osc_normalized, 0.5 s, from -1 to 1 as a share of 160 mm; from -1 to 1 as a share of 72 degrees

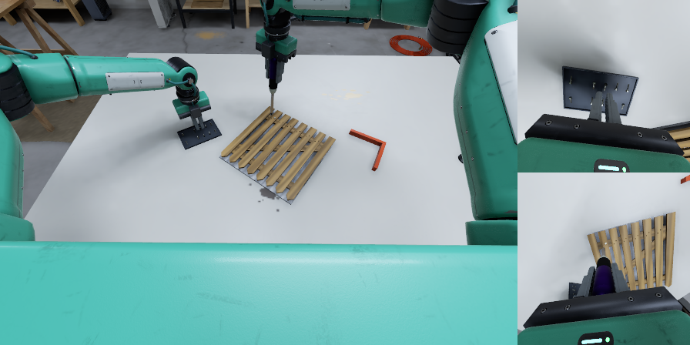R 726 -42 203, 0 -1 -100, -64 -77 0, 29. L 670 230 37, 0 0 -100, 47 -88 0, 7. Base. Camera 125 2 600, 52 0 -86, 1 -100 0

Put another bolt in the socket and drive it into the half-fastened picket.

[-0.006, -0.008, -0.106, 0.000, 0.000, 0.000, 1.00, 0.029, 0.007, -0.115, -0.001, 0.001, 0.026, 0.84, 0.000, 0.000, 0.000]
